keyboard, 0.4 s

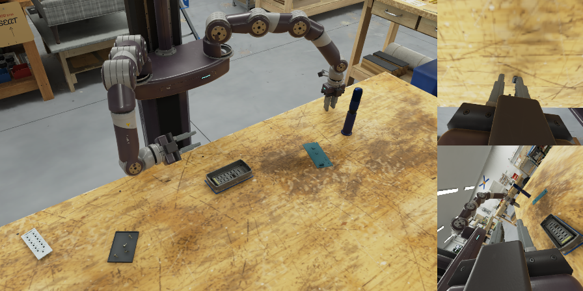R -86 777 948, 85 0 53, 37 71 -59, 30. L 524 983 1447, 1 100 0, -93 1 -36, 26. Base. Camera 1767, 0 65 76, 100 0 0

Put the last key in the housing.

L> a8 r3 s8
